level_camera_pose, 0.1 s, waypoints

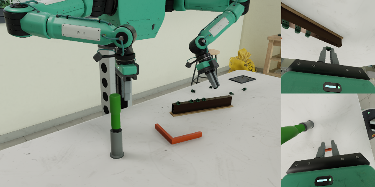R -51 330 822, 0 100 1, -33 -1 94, 21. L 357 391 1113, 39 83 -40, 74 -2 67, 15. Base. Camera 500, 0 36 93, 100 0 0
R487582456500600501467499594021 L589598528539583460574498567015 B500500500

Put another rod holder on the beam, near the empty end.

L594599528542566438583499555000 B500501500
